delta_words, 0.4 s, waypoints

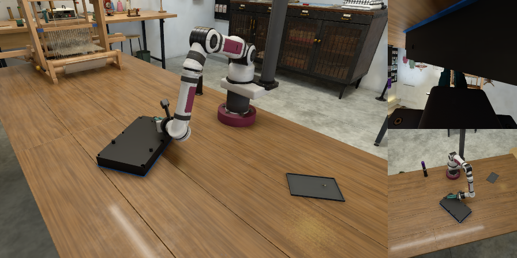R -137 483 871, -40 32 86, -91 0 -42, 6. Camera 538, 1 52 86, 100 -1 0

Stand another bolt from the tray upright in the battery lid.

R right 0 tipaway 0 open 15
